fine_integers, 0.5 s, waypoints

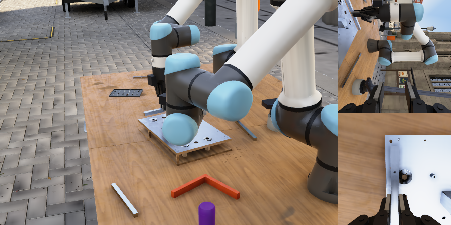R 413 -144 853, 0 1 -100, -22 98 1, 10. L 380 218 1024, -47 -88 -1, -1 0 100, 34. Camera 708 1235 1393, -21 -90 -38, -97 24 -4
41323,-14383,85271,3498,-31216,-120,1042,38010,21763,102396,15424,-3878,-3814,3432

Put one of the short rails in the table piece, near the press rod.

41461,-15109,84361,3600,-31237,-20,0,38009,21776,102402,15428,-3885,-3812,3432
